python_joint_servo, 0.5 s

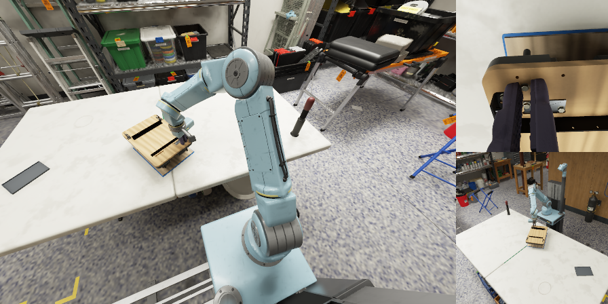R joints 7 38 43 101 -48 63 -7, 531 194 108, 0 0 -100, -64 77 0, 9. Torso joints 411. Base. Camera 11 159 632, 59 -21 -78, -34 -94 0
arm.servo_j([0.114, 0.658, 0.742, 1.760, -0.837, 1.097, -0.131])
arm.gripper.move(0.009)
torso.move(0.411)
base.move(0.000, 0.000, 0.000)

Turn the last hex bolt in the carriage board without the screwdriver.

pass
